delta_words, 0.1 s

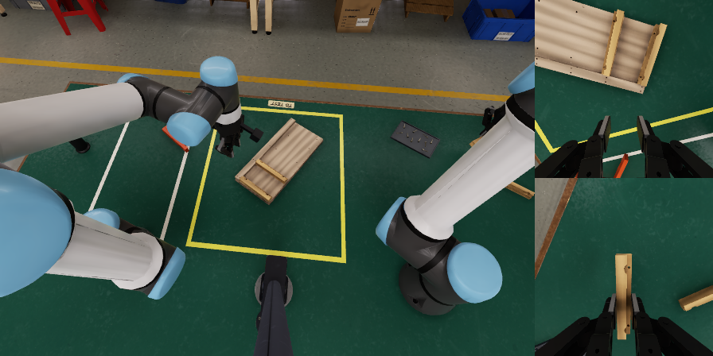R 733 771 571, 0 100 0, 45 0 -90, 18. L -102 711 485, 0 100 0, -39 1 -92, 37. Camera 845, 0 88 47, 100 0 0

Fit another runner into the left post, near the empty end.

R left 48 up 4 away 5 cw 5 close 8 L left 51 down 4 away 10 tipaway 1 ccw 7 tipleft 1 open 9
